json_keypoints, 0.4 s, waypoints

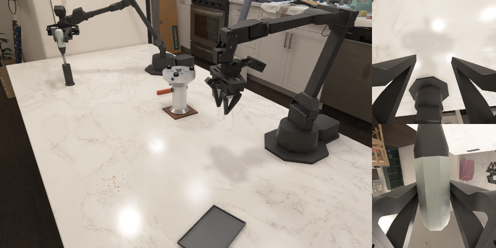R 582 -522 232, 43 88 -22, -90 44 -1, 34. L 328 392 189, 0 0 -100, -25 -97 0, 51. Camera 831 974 565, -47 -73 -49, -84 54 0
{"right": {"points": [531.2, -627.4, 258.7, 606.6, -533.9, 232.0, 558.0, -510.4, 231.7]}, "left": {"points": [328.3, 392.6, 308.9, 319.3, 358.2, 189.0, 337.0, 426.7, 188.8]}}

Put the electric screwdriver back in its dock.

{"right": {"points": [531.5, -627.6, 214.6, 604.8, -533.0, 187.9, 559.8, -511.3, 187.8]}, "left": {"points": [328.6, 392.1, 309.3, 319.7, 357.5, 189.4, 337.6, 426.1, 189.2]}}
